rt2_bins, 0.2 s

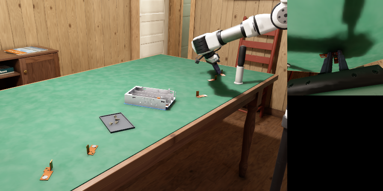R 678 -356 777, -34 -41 -85, 80 -60 -4, 17. Base. Camera -81 1170 1224, 63 -69 -35, -74 -68 0

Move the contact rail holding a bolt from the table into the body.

0 128 128 130 128 128 128 209 128 128 128
